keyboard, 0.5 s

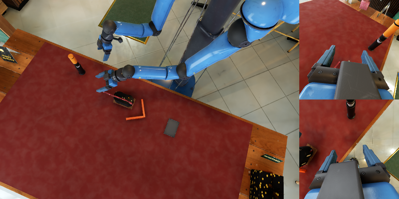R -239 976 625, -33 93 -16, -45 0 90, 84. L -243 973 410, -84 53 -12, -14 0 99, 85. Base. Camera 1154, 7 95 31, 100 -7 0

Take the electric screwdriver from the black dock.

L> x3 B 0 -4 0.0
